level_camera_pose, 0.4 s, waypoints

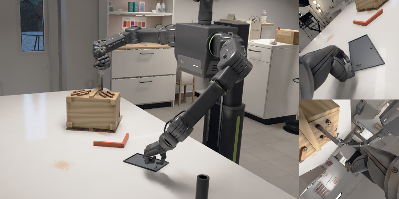R -232 331 1792, -40 18 -90, 91 16 -38, 0, tips 13 39 102, 16 47 104, 4 28 97, -11 39 103, -24 40 91. L 42 596 1308, 6 98 21, 96 0 -28, 4, tips 14 -28 90, 15 -51 92, 5 -37 62, -8 -34 55, -18 -33 50. Base. Camera 622, 1 26 97, 100 -4 0
R442583698460518410591516462000t500500500i500500500m500500500r500500500l500500500 L510649577506598521596500472004t500500500i500500500m500500500r500500500l500500500 B500500500

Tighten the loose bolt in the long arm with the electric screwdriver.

R442583698460519410591516462000t497512495i501490496m500499500l501498499 L511649577506597521596500472004t500499500l500500499
